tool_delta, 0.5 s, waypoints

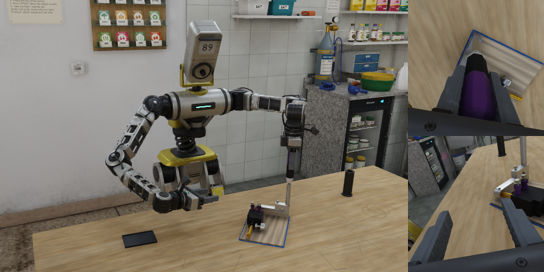R 30 658 1351, 81 13 57, 58 1 -82, 60. L 339 549 1395, 0 100 0, -8 0 -100, 27. Base. Camera 779, 0 30 95, 100 -1 0

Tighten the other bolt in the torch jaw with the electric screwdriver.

R499500500500499500500 L496499476501500500473 B500500500
